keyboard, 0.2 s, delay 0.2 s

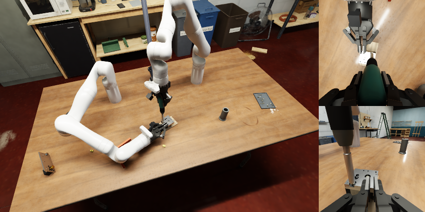R -16 860 573, 71 18 68, 69 0 -72, 6. L -23 691 622, -1 100 -1, -71 0 70, 36. Camera 923, -4 76 65, 100 5 0

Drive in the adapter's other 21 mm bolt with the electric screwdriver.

R> z2 L> f1 x36
